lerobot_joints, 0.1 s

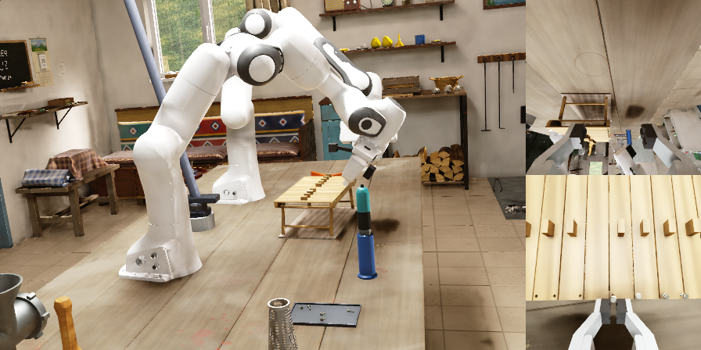R joints 13 37 25 99 10 72 -141, 492 23 135, -57 8 -82, 13 99 1, 6. L joints -9 6 6 138 35 45 -126, 531 337 164, -5 -42 -91, 99 -11 0, 60. Camera 720 -1784 579, -26 94 -22, 97 24 -9
{"right_j1.pos": 12.9, "right_j2.pos": 37.1, "right_j3.pos": 25.0, "right_j4.pos": 99.2, "right_j5.pos": 9.7, "right_j6.pos": 72.4, "right_j7.pos": -140.8, "right_grip.pos": 8, "left_j1.pos": -8.9, "left_j2.pos": 6.2, "left_j3.pos": 5.7, "left_j4.pos": 138.4, "left_j5.pos": 34.7, "left_j6.pos": 45.3, "left_j7.pos": -126.3, "left_grip.pos": 75}

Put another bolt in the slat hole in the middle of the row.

{"right_j1.pos": 13.0, "right_j2.pos": 37.4, "right_j3.pos": 24.9, "right_j4.pos": 99.2, "right_j5.pos": 9.6, "right_j6.pos": 72.1, "right_j7.pos": -140.9, "right_grip.pos": 0, "left_j1.pos": -8.9, "left_j2.pos": 6.2, "left_j3.pos": 5.7, "left_j4.pos": 138.4, "left_j5.pos": 34.7, "left_j6.pos": 45.3, "left_j7.pos": -126.3, "left_grip.pos": 75}
